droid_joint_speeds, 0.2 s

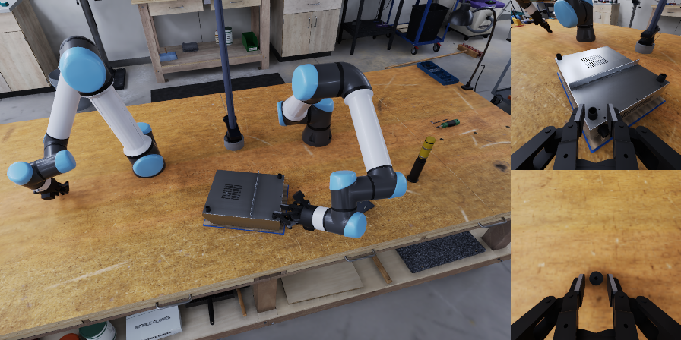R joints -79 12 135 141 119 103, 150 -785 30, -50 0 -87, 0 100 0, 32. L joints 7 43 73 60 51 23, 567 72 122, -71 -55 -43, -61 79 0, 32. Camera 1235 -185 999, -71 17 -69, 25 97 -2

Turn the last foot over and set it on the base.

[0.00, 0.02, 0.00, 0.02, 0.00, 0.00, 0.63, -0.18, -0.20, -0.02, -0.33, 0.13, -0.15, 0.62]
